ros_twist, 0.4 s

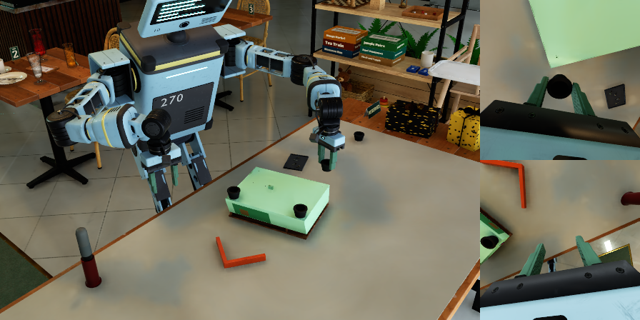R 522 -297 231, 0 0 -100, 0 -100 0, 60. L 640 259 165, -1 1 -100, -100 0 1, 45. Base. Camera 1729 -794 1060, -73 47 -51, 56 83 -4

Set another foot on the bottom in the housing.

right_twist: {linear: {x: 0.000, y: 0.000, z: 0.000}, angular: {x: 0.00, y: 0.00, z: 0.00}}
right_gripper: {position: 0.060}
left_twist: {linear: {x: 0.035, y: -0.055, z: -0.032}, angular: {x: 0.00, y: -0.02, z: 0.00}}
left_gripper: {position: 0.035}
cmd_vel: {linear: {x: 0.000, y: 0.000}, angular: {z: 0.000}}
